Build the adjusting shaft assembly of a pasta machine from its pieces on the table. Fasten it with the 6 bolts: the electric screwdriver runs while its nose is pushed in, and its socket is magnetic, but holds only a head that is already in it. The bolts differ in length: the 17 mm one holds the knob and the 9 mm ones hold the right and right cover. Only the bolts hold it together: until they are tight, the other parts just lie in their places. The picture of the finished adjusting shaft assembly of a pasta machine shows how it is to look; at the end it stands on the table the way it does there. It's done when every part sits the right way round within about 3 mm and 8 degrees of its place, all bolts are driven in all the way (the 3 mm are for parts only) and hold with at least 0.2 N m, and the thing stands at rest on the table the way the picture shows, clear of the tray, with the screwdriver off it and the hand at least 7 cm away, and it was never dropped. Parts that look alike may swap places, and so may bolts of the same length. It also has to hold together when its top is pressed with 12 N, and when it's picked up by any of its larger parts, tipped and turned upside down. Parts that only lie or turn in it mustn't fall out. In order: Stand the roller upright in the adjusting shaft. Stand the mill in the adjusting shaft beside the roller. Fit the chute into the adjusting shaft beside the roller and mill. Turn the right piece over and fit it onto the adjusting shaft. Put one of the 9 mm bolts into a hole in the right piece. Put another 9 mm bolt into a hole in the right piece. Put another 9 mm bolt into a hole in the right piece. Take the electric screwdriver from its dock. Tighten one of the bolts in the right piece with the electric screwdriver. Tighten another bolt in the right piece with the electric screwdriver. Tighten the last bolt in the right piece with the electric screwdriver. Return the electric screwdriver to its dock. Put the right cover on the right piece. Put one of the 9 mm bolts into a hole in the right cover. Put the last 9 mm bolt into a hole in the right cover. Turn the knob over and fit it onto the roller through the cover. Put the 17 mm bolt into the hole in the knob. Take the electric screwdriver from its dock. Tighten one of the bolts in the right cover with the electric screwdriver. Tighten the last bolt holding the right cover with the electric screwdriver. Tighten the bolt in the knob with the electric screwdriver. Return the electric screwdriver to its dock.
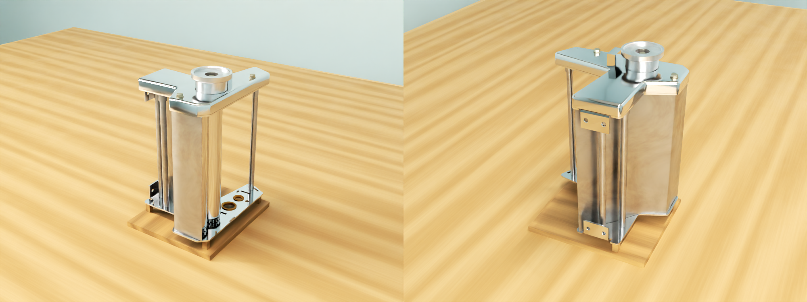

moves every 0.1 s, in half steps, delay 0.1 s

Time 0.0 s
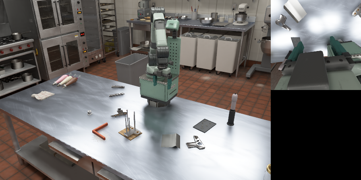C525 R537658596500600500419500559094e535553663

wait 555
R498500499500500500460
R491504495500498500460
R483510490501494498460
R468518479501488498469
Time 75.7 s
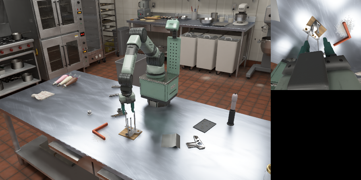C525 R480691575501600504404502473050e501579631

R477514597514534496500
R475516601514534496500
R471516599512534495500
R462516594513536494500
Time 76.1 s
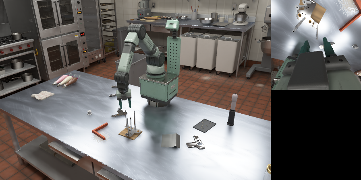C525 R475693595506599511400506498050e498575637

R456516585513536494500
R449516577513534494500
R442516573513534494500
R438516575513534494500
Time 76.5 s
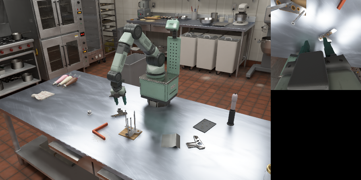C525 R466697614514597518404509525050e491576642

R437516577510532494500
R440514581509530496500
R442514585507530495500
R448512588508528493500
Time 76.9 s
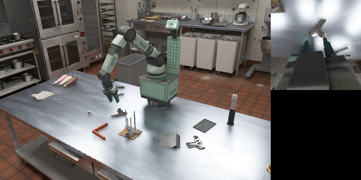C525 R452700631523595521413510549050e481580646

R455514587508526493500
R456514593507526495500
R463514592507524495500
R469514595507524495500
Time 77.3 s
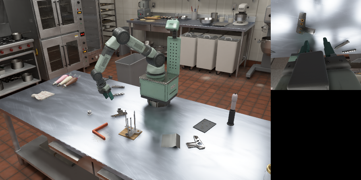C525 R441703651532592520426511567050e471585654

R475514596506524497500
R476512602506524497500
R481512602506522494500
R489512604506522494500
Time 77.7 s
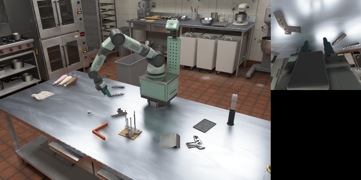C525 R435706672539590518440509579050e463589664

R496512599506524494500
R502510600506524494500
R506512602506524494500e478522547
R509512602506524494500
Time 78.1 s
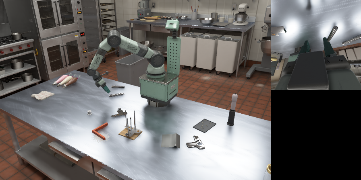C525 R434709694546587514456509589050e457593675

R515512603506524494500
R520514601506526494500
R524516595506526494500
R525516597506528494500
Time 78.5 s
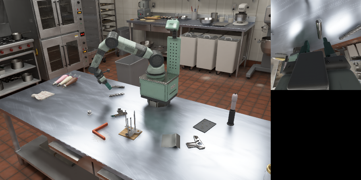C525 R437711716552585508474507596050e452599687

R522516598504526493500
R516516601505528491500
R506518598505528491500
R498518596505526491500
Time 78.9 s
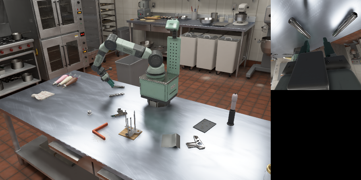C525 R441715738558581500495504600050e449607703

R490518594504524493500
R486516584501522494500
R486514573501518494500
R490510554502512497500
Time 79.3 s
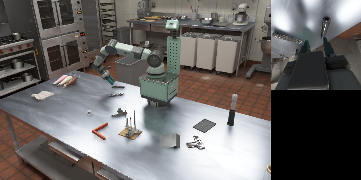C525 R440718758562578490514501599050e449622719

R492506534501508498500
R495502518
hold
hold
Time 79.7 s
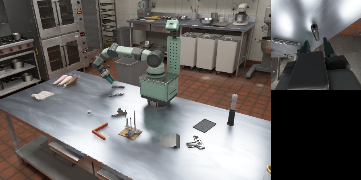C525 R438720767563577486521500598050e450631727

hold
hold
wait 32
R503504499500500496500
R505510499500500493500
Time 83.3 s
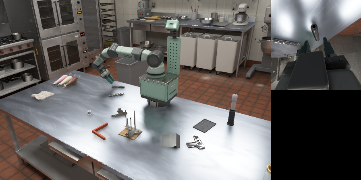C525 R438720767563576487521500598050e450631727

R510518499497500489500
R517526498496502484500
R517532498497502482500
R514534499497500485500
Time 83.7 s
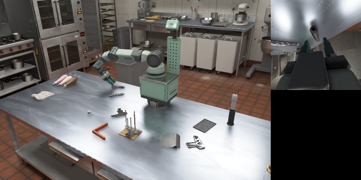C525 R440725767570569484522500598050e451639729

R510532499497500489500
R505526499499500495500
R501520498
R500512500
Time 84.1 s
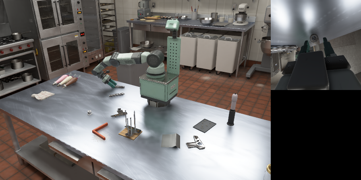C525 R442731766575564484521500598050e452651731

R500506500
hold
hold
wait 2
R499500502500500500460
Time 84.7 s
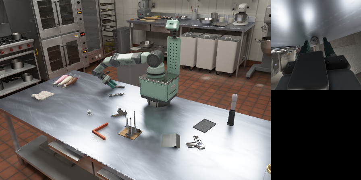C525 R442732766575564484521500598050e453653731

R500500500500500500460
R500500500500500500460
R500500500500500500470
hold
